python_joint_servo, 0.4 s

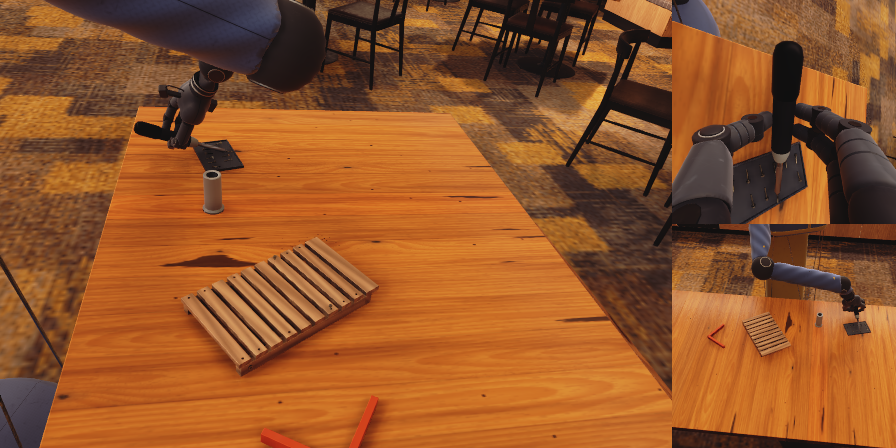R joints 67 13 -99 90 -51 2 85, 587 251 69, -27 49 -83, 29 86 42, 23, tips 0 -24 176, 15 21 178, -15 21 178. Torso joints 855. Base. Camera 274 -962 708, 46 67 -58, 86 -50 10
arm.servo_j([1.176, 0.226, -1.728, 1.574, -0.896, 0.039, 1.487])
arm.gripper.move(0.023)
arm.move_thumb(0.000, -0.024, 0.176)
arm.move_index(0.015, 0.021, 0.178)
arm.move_middle(-0.015, 0.021, 0.178)
torso.move(0.855)
base.move(0.000, 0.000, 0.000)

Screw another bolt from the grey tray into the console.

arm.servo_j([1.178, 0.225, -1.727, 1.569, -0.898, 0.042, 1.484])
arm.gripper.move(0.008)
arm.move_thumb(0.000, -0.003, 0.167)
arm.move_index(0.015, 0.006, 0.172)
arm.move_middle(-0.015, 0.003, 0.171)
